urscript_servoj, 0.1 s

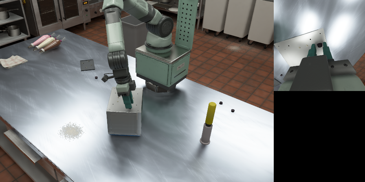R joints 12 49 42 101 -29 45 -81, 450 149 179, -11 16 -98, 86 52 -1, 26. Camera 1136 789 892, -62 -54 -57, -66 76 0
servoj([0.2144, 0.8549, 0.7297, 1.7697, -0.5000, 0.7859, -1.4065])
rq_move(185)

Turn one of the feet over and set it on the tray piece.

servoj([0.4298, 1.0530, 0.9095, 1.6700, -0.3301, 0.8962, -1.6600])
rq_move(184)
